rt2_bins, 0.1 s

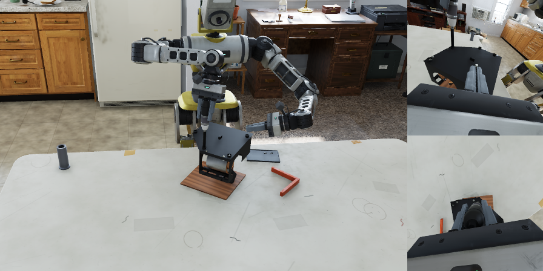R 529 -124 331, 27 -18 -95, -53 -85 0, 30. L 479 62 242, -29 -92 -28, -95 30 -1, 2. Base. Camera 1886 -377 1037, -85 16 -49, 17 99 3

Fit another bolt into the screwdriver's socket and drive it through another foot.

0 128 128 128 128 128 128 255 128 128 128 128 128 128 254 128 128 128
